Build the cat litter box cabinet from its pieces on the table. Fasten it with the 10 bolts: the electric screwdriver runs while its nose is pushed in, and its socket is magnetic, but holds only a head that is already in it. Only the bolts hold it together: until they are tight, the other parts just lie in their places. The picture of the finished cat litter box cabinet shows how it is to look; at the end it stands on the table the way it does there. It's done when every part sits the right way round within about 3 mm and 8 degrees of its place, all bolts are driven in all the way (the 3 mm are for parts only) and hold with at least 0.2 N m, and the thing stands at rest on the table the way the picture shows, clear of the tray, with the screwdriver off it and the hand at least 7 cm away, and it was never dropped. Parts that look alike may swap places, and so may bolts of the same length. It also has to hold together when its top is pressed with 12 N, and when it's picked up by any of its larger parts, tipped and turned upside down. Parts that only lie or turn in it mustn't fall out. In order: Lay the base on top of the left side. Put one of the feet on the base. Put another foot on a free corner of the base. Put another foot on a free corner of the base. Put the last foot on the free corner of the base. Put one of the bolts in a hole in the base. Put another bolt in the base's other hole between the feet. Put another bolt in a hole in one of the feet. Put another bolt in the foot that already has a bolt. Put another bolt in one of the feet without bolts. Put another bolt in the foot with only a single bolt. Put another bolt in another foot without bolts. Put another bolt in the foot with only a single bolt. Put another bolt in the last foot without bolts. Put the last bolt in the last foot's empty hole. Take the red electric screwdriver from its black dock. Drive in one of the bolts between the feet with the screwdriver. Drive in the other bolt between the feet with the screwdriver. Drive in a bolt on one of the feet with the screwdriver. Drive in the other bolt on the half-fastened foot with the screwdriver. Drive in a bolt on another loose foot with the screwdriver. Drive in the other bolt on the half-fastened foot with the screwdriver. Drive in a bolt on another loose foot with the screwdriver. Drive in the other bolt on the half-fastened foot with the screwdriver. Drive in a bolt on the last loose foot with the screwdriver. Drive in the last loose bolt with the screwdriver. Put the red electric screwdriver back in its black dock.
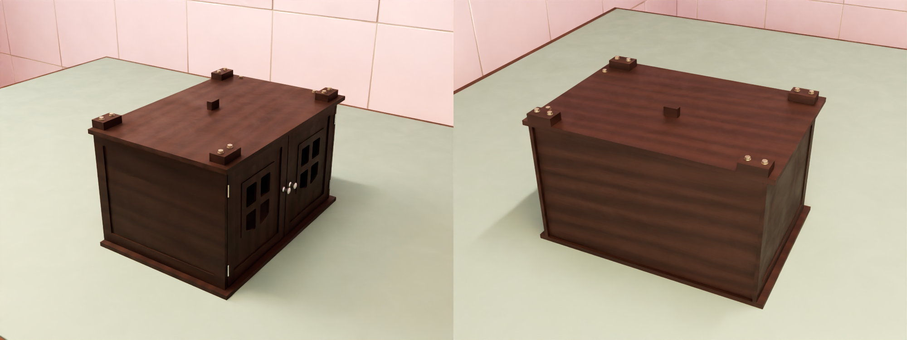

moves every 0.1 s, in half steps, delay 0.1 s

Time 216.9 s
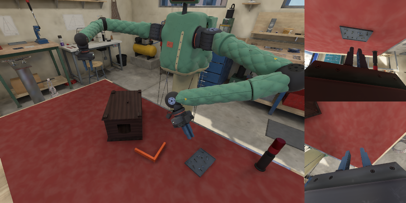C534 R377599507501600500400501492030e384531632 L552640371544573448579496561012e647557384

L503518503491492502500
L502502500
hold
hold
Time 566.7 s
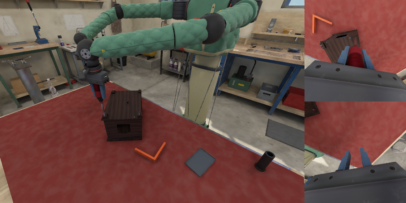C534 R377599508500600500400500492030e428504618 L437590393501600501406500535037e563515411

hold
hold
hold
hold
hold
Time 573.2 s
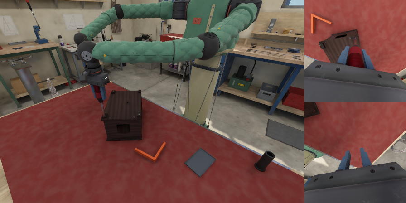C534 R377599508500600500400500492030e428504618 L437592393500600502406499535036e563533415

hold
hold
hold
L504504499
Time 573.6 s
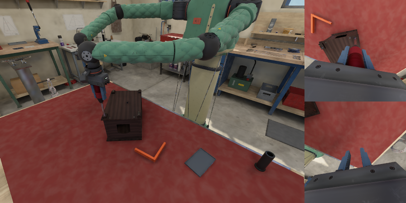C534 R377599508500600500400500492030e428504618 L437592393500600502406499535036e563533415

hold
hold
hold
hold
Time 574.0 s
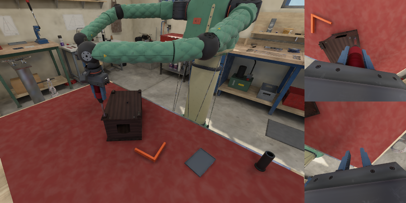C534 R377599508500600500400500492030e428504618 L437592393500600502406500535036e563533415

hold
hold
L506504499
hold
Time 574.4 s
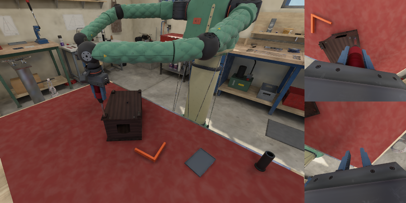C534 R377599508500600500400500492030e428504618 L437592393500600502406499535036e563533415

hold
hold
hold
hold
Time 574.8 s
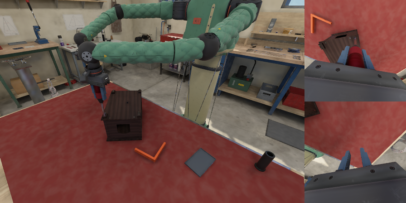C534 R377599508500600500400500492030e428504618 L437592393500600502406499535036e563533415

hold
L504504499
hold
hold
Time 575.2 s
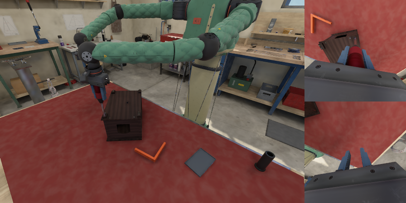C534 R377599508500600500400500492030e428504618 L437592393500600502406499535036e563533415

hold
hold
hold
hold
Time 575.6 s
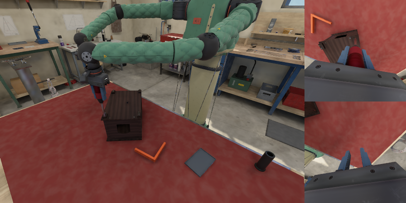C534 R377599508500600500400500492030e428504618 L437592393500600502406500535036e563533415

hold
L506504499
hold
hold
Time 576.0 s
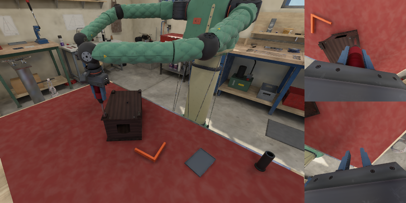C534 R377599508500600500400500492030e428504618 L437593393500600502406500535036e563533415

hold
hold
hold
L506502499
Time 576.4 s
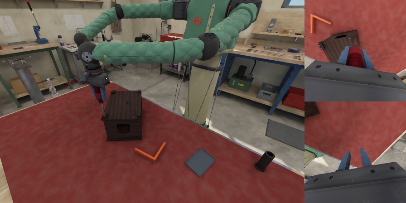C534 R377599508500600500400500492030e428504618 L437593393500600502406499535036e563533415

hold
hold
hold
hold
hold
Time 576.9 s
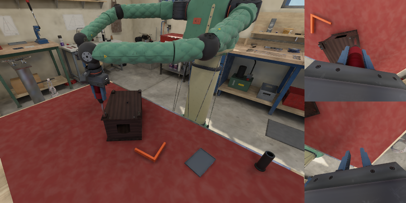C534 R377599508500600500400500492030e428504618 L437592393500600502406499535036e563533415

hold
hold
hold
hold
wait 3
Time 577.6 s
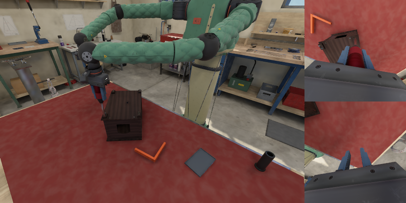C534 R377599508500600500400500492030e428504618 L437592393500600502406499535036e563533415

hold
hold
hold
hold
hold
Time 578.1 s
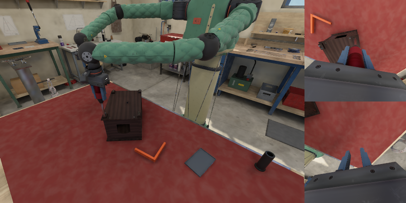C534 R377599508500600500400500492030e428504618 L437592393500600502406499535036e564533415

hold
hold
hold
hold
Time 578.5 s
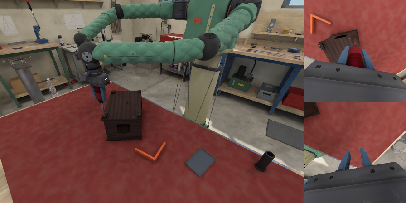C534 R377599508500600500400500492030e428504618 L437592393500600502406499535036e564533415

hold
hold
hold
hold
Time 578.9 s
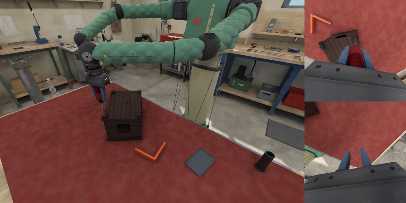C534 R377599508500600500400500492030e428504618 L437592393500600502406499535036e564533415

hold
hold
hold
hold
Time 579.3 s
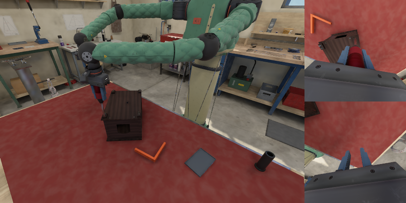C534 R377599508500600500400500492030e428504618 L437592393500600502406499535036e563533415

hold
hold
hold
hold
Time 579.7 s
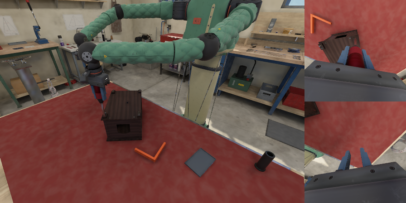C534 R377599508500600500400500492030e428504618 L437592393500600502406499535036e563533415

hold
hold
hold
hold
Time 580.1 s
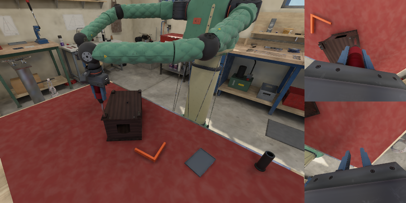C534 R377599508500600500400500492030e428504618 L437592393500600502406499535036e563533415

hold
hold
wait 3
L506496499
L506490499
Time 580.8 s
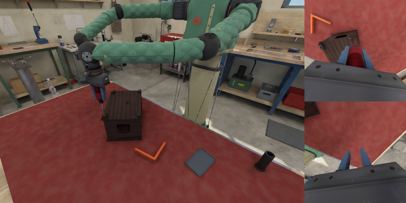C534 R377599508500600500400500492030e428504618 L437592393500600502406499535036e564533415

L506480499
L504472501
L502464507
L502468517
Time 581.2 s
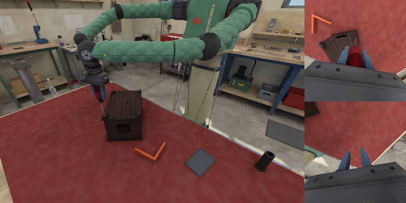C534 R376600507500600500400500492030e428504618 L437590393500600501406500535036e564532414

L503480515
hold
hold
hold
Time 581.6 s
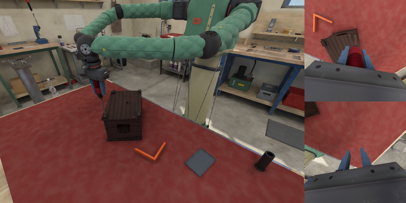C534 R377599508500600500400500492030e428504618 L437586395500600501406500535036e564531414

hold
hold
hold
hold
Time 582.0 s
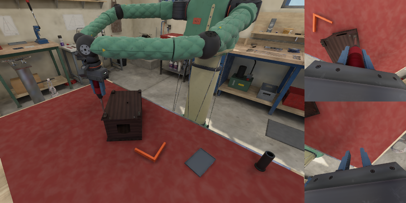C534 R377600508500600500400500492030e428504618 L436587395501600501406500535036e564531414

hold
hold
hold
hold
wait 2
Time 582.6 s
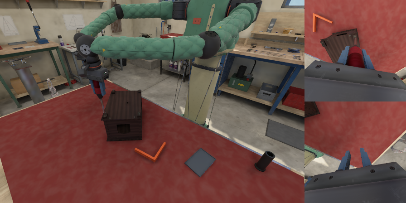C534 R377600508500600500400500492030e428504618 L437586395500600501406500535036e564531414

hold
L505496505
L503500513
L502504517
L503506515
L504506509
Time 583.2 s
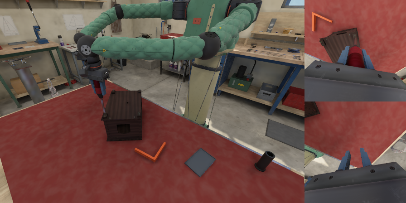C534 R377599508500600500400500492030e428504618 L436587397500600501406500535036e564532414

L503504503
L502500500
hold
L502496500
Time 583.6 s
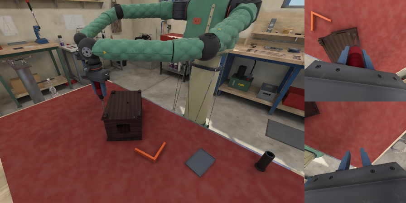C534 R377599508500600500400500492030e428504618 L436590398501600501406500535036e564533415

hold
L504496499
hold
L507496498
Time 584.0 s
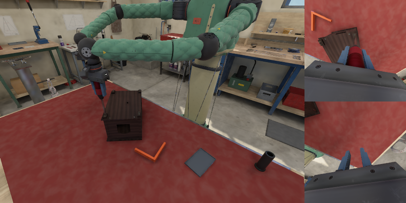C534 R377599508500600500400500492030e428504618 L436590398501600501406501535036e563533415

L506496501
hold
L505492505
L505492505
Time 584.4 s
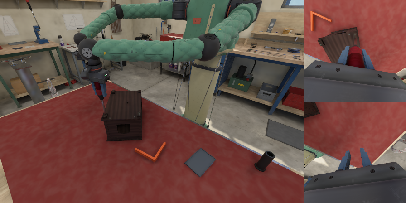C534 R377600508500600500400500492030e428504618 L437590397501600501406500535036e564534415

L501492504
hold
L500492502
L500494500
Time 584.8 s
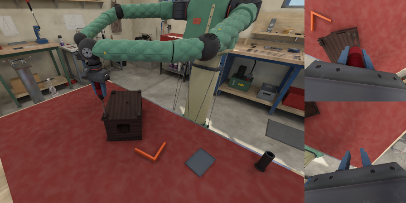C534 R377599508500600500400500492030e428504618 L436590398501600501406500535036e564533415

L502494499
L506496499
hold
hold
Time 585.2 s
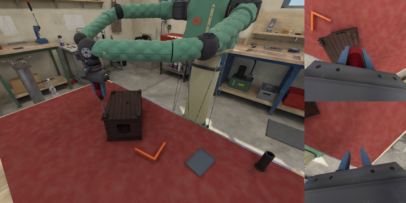C534 R377599508500600500400500492030e428504618 L436590398501600501406501535036e563533415

hold
hold
hold
L502500500
